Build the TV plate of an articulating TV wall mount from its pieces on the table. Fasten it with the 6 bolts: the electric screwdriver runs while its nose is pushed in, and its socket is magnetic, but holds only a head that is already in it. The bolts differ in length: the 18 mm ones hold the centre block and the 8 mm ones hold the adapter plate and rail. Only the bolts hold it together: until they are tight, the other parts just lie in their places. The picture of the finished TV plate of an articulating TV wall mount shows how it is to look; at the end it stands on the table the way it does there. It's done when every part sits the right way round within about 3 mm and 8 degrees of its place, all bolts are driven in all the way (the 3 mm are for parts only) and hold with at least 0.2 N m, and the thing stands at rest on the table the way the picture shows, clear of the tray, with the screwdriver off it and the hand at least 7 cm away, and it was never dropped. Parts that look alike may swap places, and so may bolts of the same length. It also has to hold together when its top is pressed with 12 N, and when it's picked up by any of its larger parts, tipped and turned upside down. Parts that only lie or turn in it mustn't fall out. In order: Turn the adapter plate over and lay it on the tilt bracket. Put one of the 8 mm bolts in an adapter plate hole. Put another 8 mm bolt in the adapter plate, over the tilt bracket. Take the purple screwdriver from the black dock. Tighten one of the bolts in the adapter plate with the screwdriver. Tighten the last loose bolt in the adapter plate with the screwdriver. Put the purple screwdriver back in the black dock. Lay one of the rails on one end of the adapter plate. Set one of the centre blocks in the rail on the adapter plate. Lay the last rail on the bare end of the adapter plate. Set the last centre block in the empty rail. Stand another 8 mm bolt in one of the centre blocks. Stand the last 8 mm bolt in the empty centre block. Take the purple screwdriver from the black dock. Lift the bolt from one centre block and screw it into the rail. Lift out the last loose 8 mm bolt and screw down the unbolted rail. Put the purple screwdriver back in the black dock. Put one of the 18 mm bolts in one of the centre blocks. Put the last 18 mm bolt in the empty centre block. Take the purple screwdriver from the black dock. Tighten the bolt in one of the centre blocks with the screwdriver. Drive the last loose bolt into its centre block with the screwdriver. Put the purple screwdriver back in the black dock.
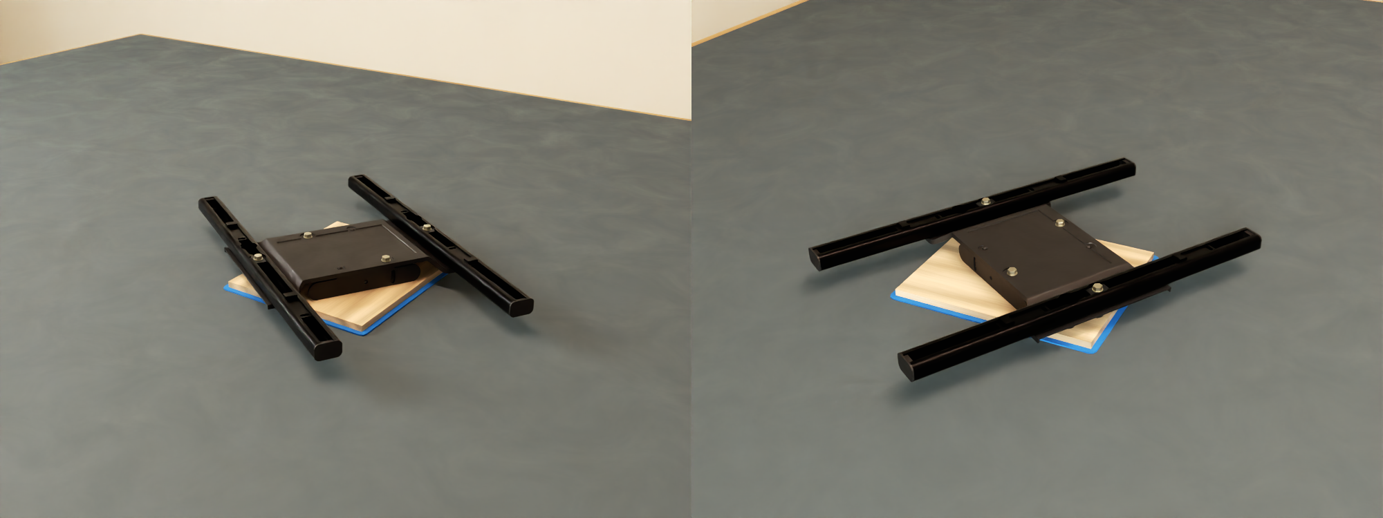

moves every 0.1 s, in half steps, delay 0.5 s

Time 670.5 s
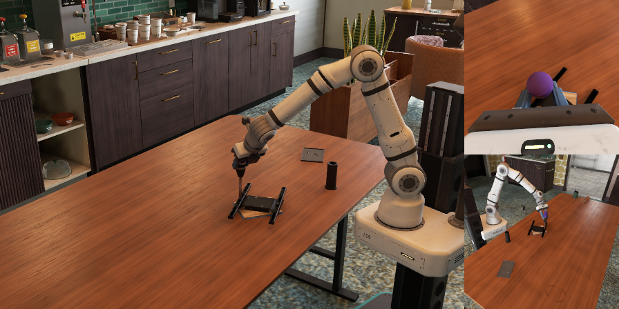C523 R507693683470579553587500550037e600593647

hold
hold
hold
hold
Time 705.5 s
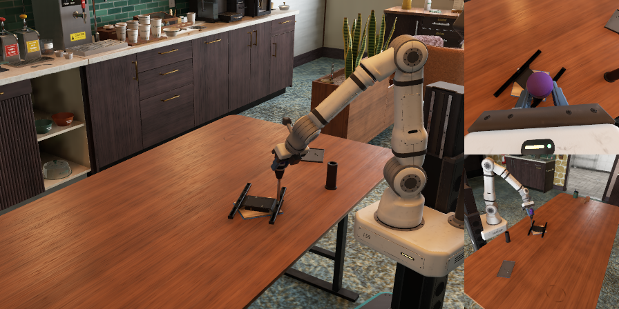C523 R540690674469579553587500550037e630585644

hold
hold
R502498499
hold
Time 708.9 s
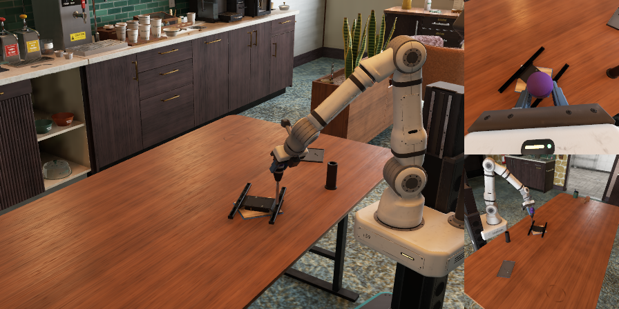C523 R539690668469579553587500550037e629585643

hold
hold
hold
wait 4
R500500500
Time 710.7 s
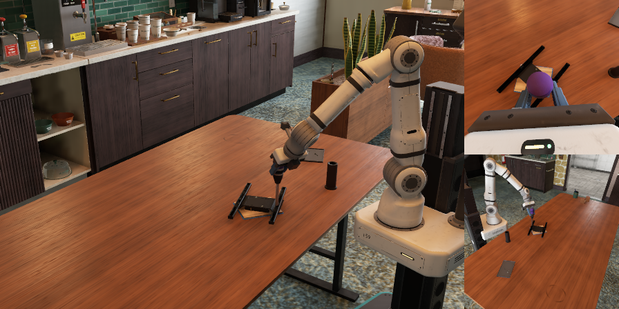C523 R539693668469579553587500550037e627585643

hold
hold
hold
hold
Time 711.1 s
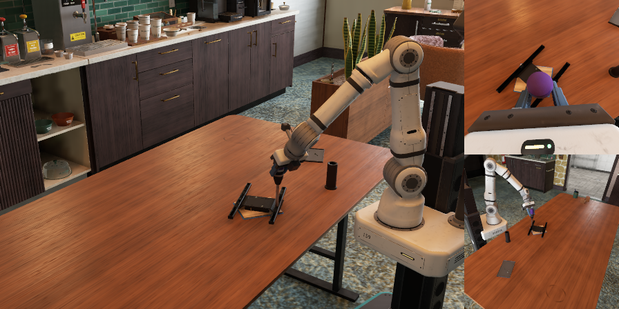C523 R539693668469579553587500550037e626585643

hold
hold
hold
hold
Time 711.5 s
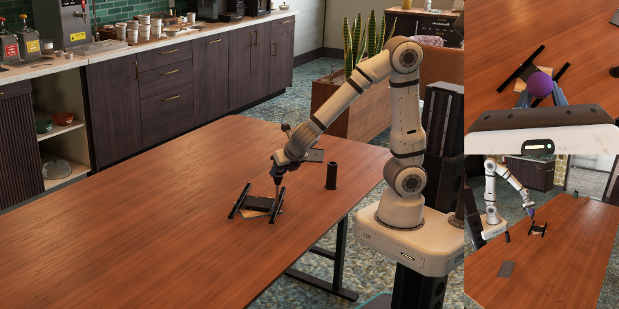C523 R539693668469578554587500550037e626585643

R503504501
hold
hold
R501506502
hold
R503504501
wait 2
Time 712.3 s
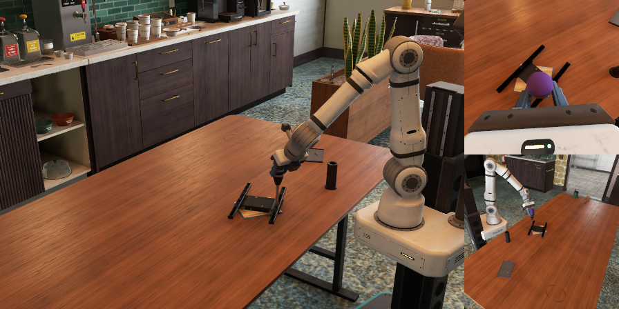C523 R539693668469578553587500550037e626585643

R500502500
hold
hold
hold
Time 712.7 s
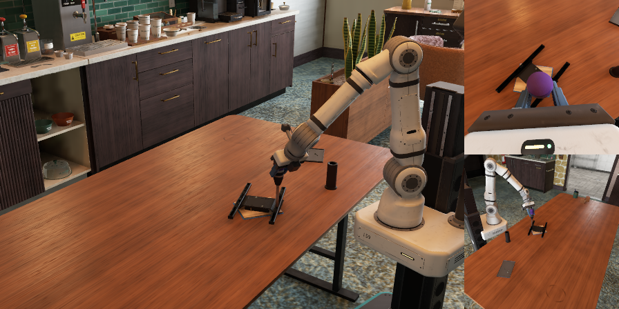C523 R539694668469579553587500550037e626585643

hold
hold
hold
hold
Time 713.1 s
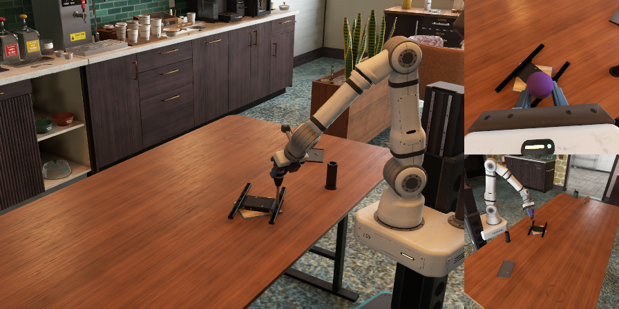C523 R539695668469579553587500550037e625585643

R500500500
R500502500
R501506502
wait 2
R500504500
hold
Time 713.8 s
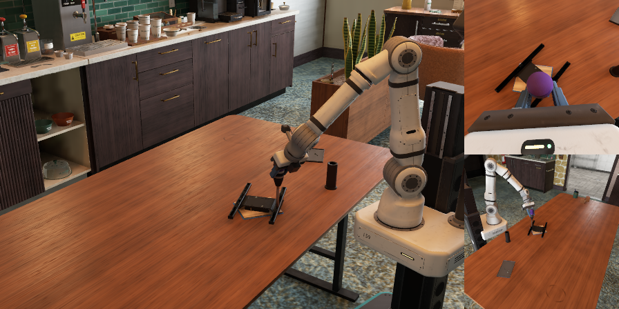C523 R539695668469579553587500550037e625585643

hold
hold
R499506503
hold
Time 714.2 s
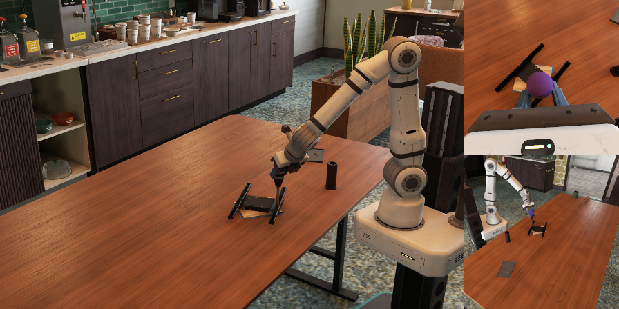C523 R539695668469579553587500550037e625585643

hold
hold
hold
hold
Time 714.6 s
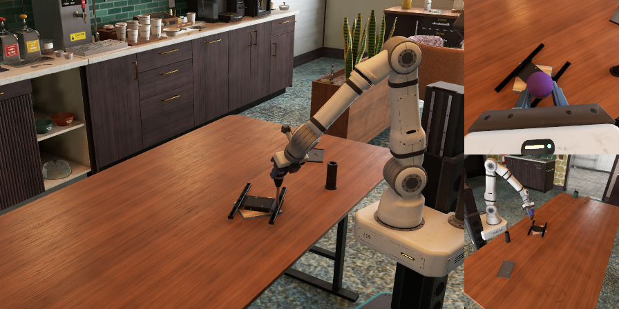C523 R539695668469579553587500550037e625585643

hold
R500504500
hold
hold
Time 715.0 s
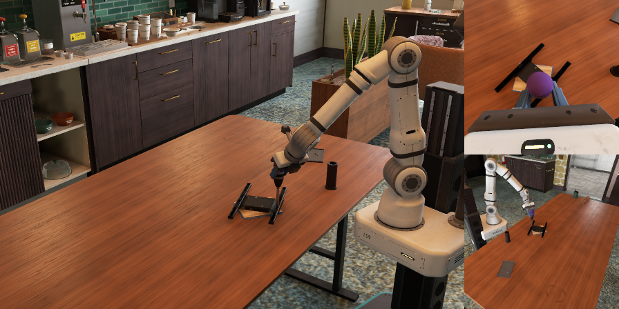C523 R539695668469579553587500550037e625585643

R499506503
hold
hold
hold
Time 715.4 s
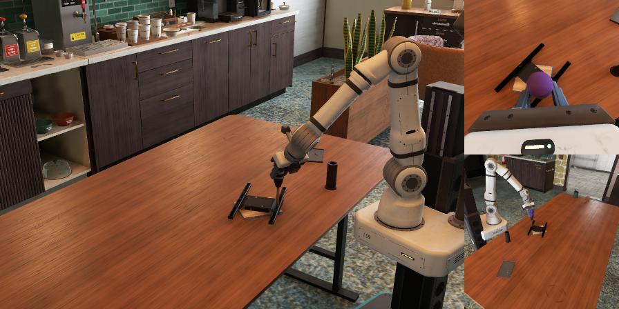C523 R539695668469579553587500550037e625585643

hold
hold
R500504500
hold
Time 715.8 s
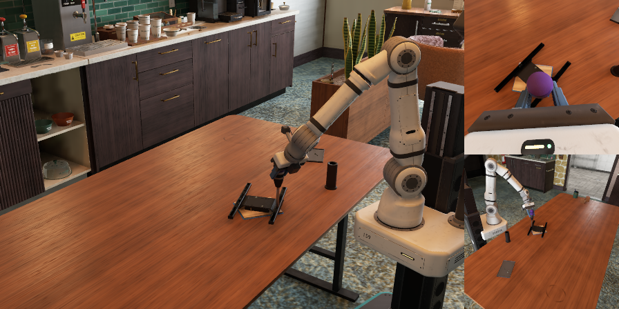C523 R539696668469579553587500550037e625585643

R500506500
hold
hold
hold
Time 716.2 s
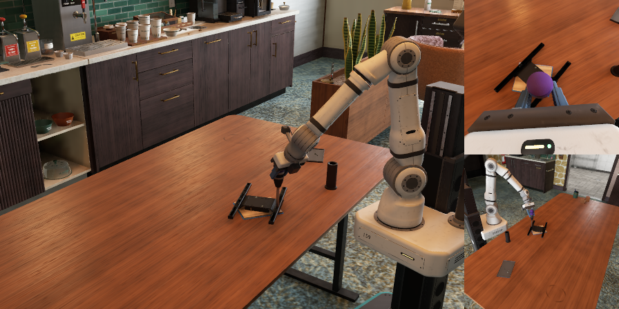C523 R539696668469579553587500550037e624585643

hold
hold
hold
R501506502500502500500
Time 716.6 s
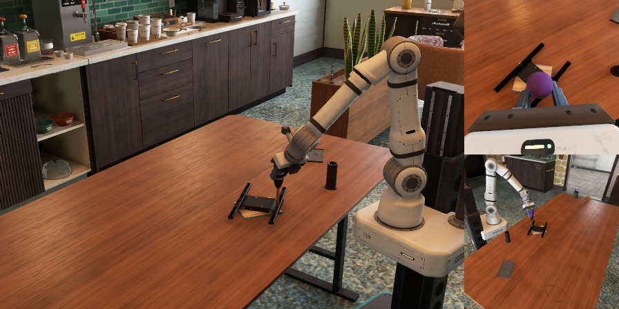C523 R539696668469579553587500550037e624585643

hold
hold
hold
hold
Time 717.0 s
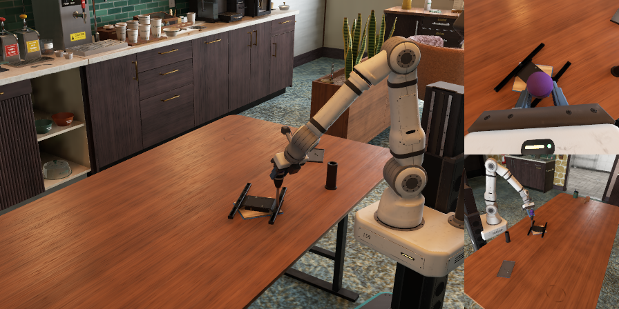C523 R539696668469579553586500551037e624585643

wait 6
R499504503
R499502503
R500500500500498500500
R500500500502494499500
R500500500502492499500
R499500503500490500500
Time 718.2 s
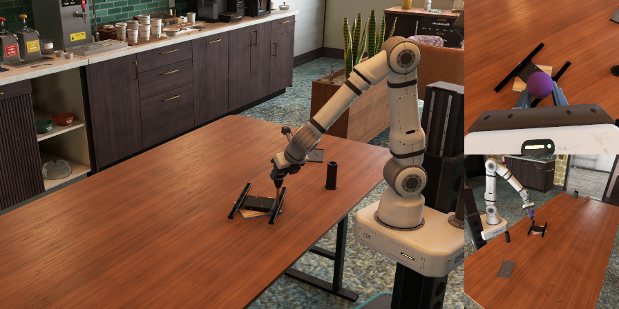C523 R539696668469579553587500550037e624586643

R501500502500492500500
hold
hold
hold
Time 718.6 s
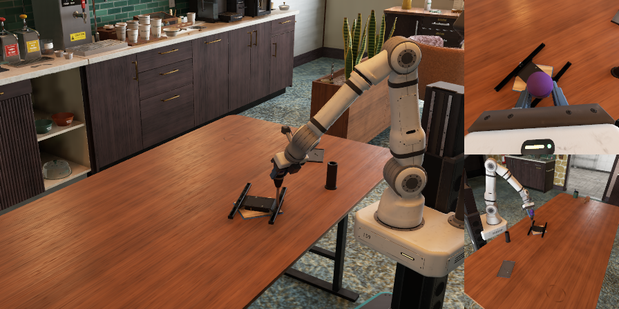C523 R539696668468579553585500552037e625585643

hold
hold
hold
hold
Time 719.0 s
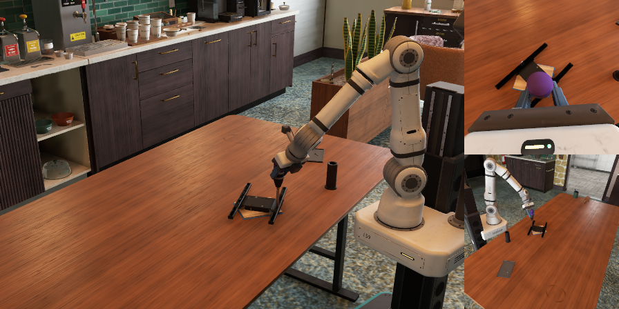C523 R539695668466579551583500556037e627585643

R501498502
R501496502
R501492502
hold
hold
R500496500
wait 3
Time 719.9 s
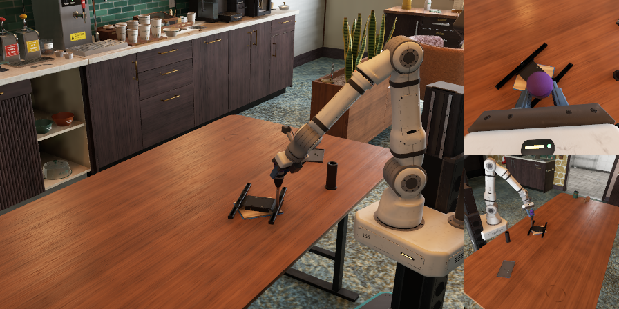C523 R539695668466579551583500556037e627585644

hold
hold
hold
hold
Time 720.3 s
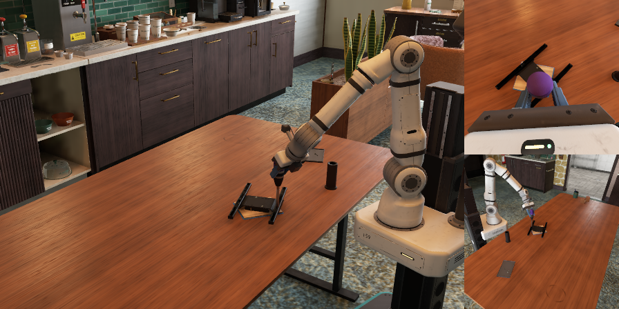C523 R539695668466579551583500556037e627585643

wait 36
R502496499
R502494499
R500488500
R501480502
R505472504500502500500
R510468508500506500500
R524470520500514500500
R538470537500524500500
R554468553500536500500
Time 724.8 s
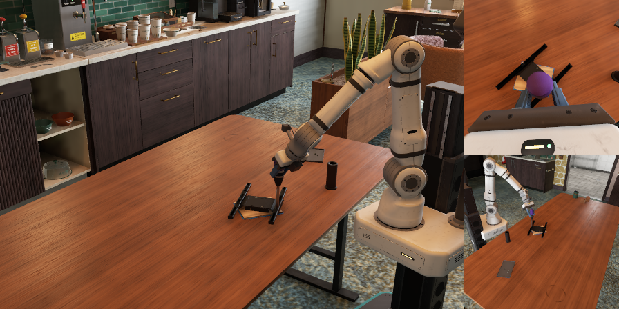C523 R539693668466579551583500555037e629585644

R566464564500544500500
R575462570502548499500
R579458572502550499500
R579460572502552499500
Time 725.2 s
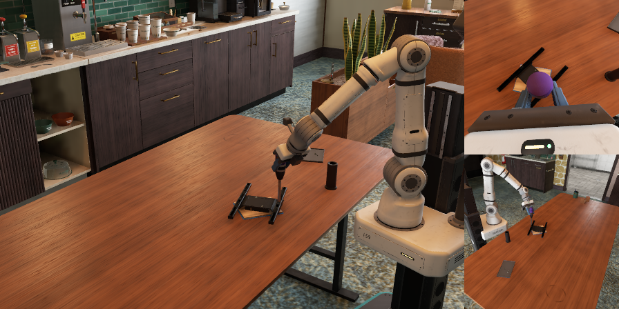C523 R541688670469579553586500552037e633584644

R579464572500552500500
R580470573500552500500
R581478575502552499500
R581484575502552499500
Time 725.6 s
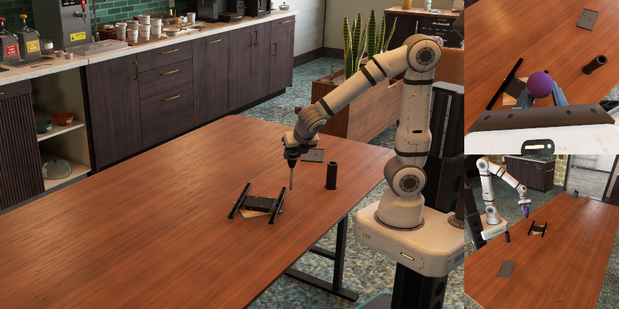C523 R556681684487579560598499522037e643584644

R580488576502554499500
R579488572502552499500
R574488565502548499500
R561492553502540499500
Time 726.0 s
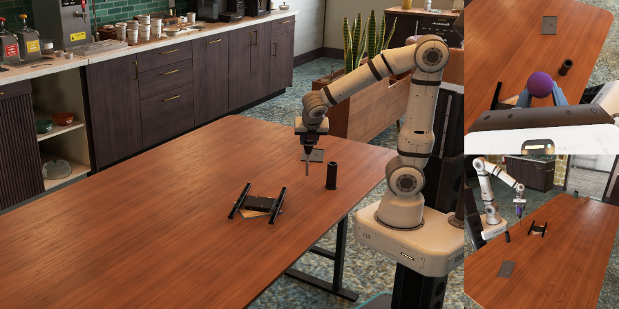C523 R570675696506580560600500491037e647584643

R545498540502528499500
R525512526502516499500
R511526512
R501540504
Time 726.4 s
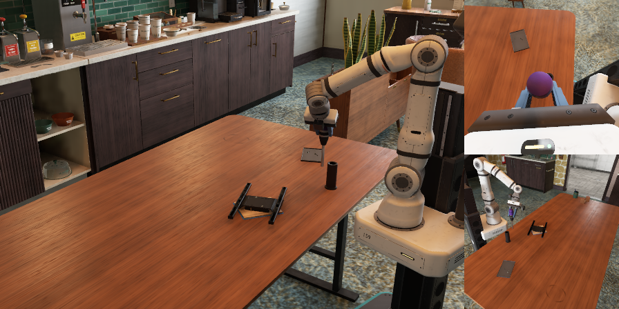C523 R589672712530580553588499452037e644584642

R498550501500502500500
R501556502
R499558503
R500556500
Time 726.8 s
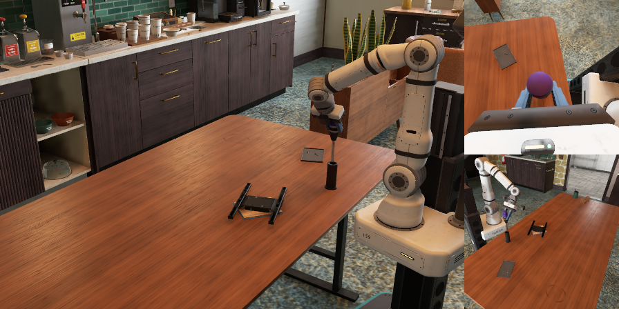C523 R597673719539579547578499437037e641584644

R500550500
R502538499
R502524499
R501514497
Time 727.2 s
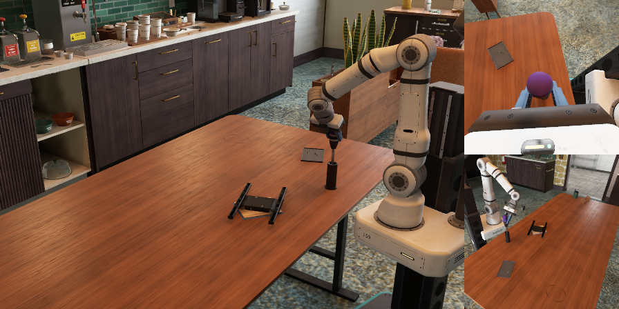C523 R597682720539579547577499436037e637584647

hold
hold
hold
hold
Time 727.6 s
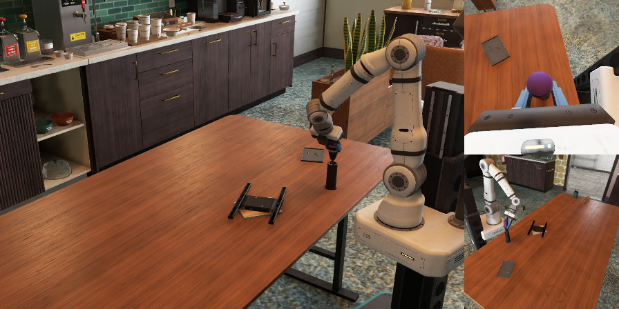C523 R597694720539579547577499437037e630585652

hold
hold
hold
hold
R500502500
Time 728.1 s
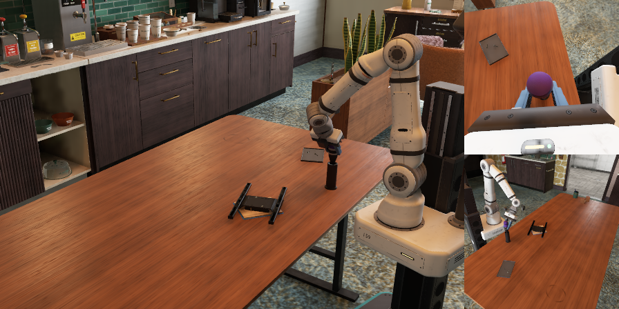C523 R597695720539579547577499437037e629585653

R500504500
R499508498
R499508498
R499508498
R500508500
R500508500
R500506500
R499504498
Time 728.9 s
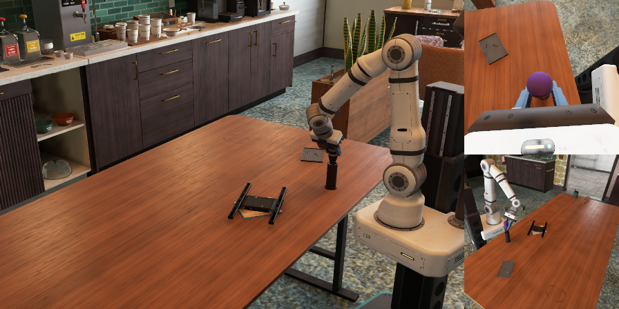C523 R597696720539579547577499437037e629585653

R499504498
hold
R497498499
hold
